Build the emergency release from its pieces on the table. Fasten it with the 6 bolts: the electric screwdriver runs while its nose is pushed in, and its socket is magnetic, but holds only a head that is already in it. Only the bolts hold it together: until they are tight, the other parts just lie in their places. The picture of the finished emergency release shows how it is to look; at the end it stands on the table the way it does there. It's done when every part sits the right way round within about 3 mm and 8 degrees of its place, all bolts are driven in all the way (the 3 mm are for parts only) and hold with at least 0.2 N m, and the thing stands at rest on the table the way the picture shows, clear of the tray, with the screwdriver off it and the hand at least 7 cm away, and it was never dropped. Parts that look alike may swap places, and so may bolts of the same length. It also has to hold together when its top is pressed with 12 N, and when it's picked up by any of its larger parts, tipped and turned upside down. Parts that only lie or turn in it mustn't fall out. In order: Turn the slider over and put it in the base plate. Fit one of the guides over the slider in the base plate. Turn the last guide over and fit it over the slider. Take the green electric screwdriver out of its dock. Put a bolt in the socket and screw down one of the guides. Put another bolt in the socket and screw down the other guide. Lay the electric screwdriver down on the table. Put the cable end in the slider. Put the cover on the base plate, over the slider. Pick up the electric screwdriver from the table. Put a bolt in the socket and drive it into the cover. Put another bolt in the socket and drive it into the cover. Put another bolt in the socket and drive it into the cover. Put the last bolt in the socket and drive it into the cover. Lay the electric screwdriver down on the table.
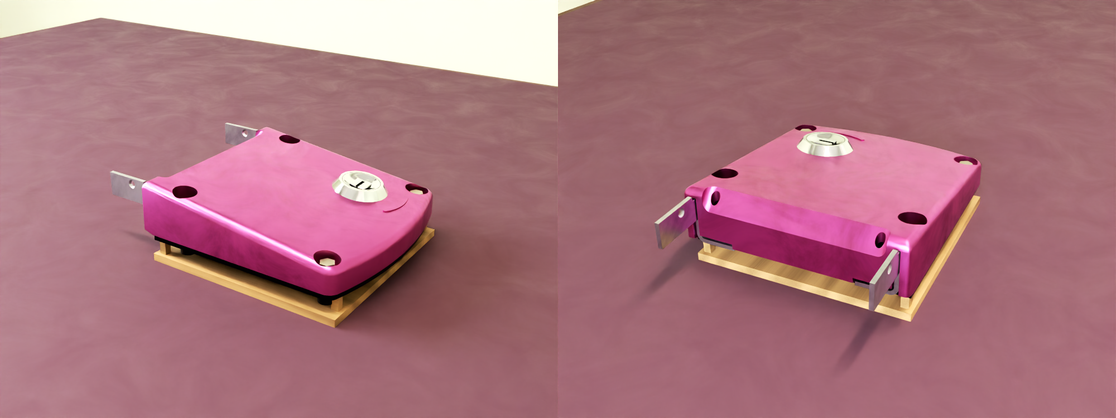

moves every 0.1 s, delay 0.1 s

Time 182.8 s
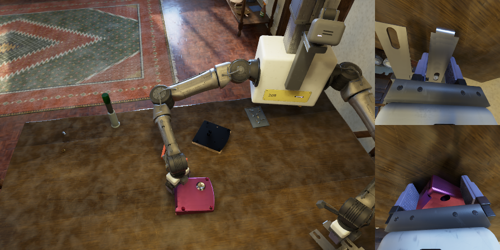C551 R484772383497600497567504574092e467708463 L643753323505599486588503548039e696707383

R497495504 L499494503496512502500
R496485503 L497493505494518503500
R497474501500499500460 L497491506494522503500
R503466500500500499460 L496489506493524503500
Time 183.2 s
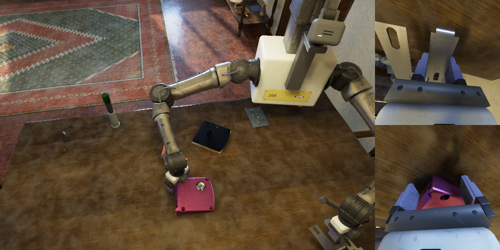C551 R483769384498600497567504574092e466706465 L642751324499598481595507532039e700706384

R511465499501502498460 L496489506493525504500
R527469497502506495500 L496490507493524504500e517496506
R542475494503508492460 L496491507494523504500
R550480492504509490460 L496490507494523504500
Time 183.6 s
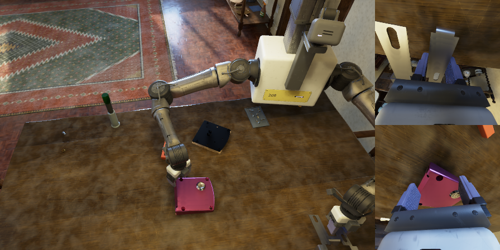C551 R488755384501600498570501572080e465703464 L641748325487596474599513496039e708706387

R552482492504510490460 L496490508493524504500
R553482492504511490460 L496490509493525504500
R553483492504511490461 L496490509493524504500
R553483492504510489500e511508475 L495490508494523504500
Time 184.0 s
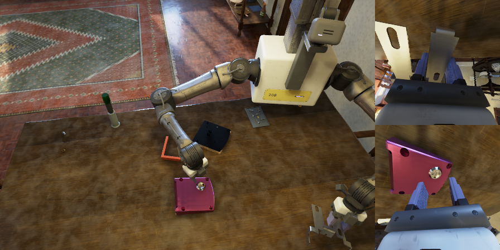C551 R509747381515599502578487561044e469707455 L639744327472592472591515460039e714705390

R553484492504510489500 L496490508494523503500
R553483492504510490500 L495490508494524504500e509497504
R553482492504510490500 L496489508493524504500
R553481492504510489500 L496489509493524504500
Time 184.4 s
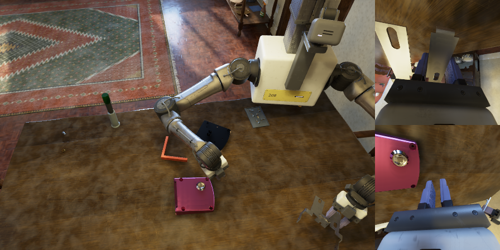C551 R532741378530595504584472547014e474710444 L636740330459588476571514431039e718705392

R552481491504511489500 L496490510494524504500
R553481491504511490500 L496490510494524504500
R554481492504510490500 L497490509494523504500
R555481492504510489500 L497489509494524504500
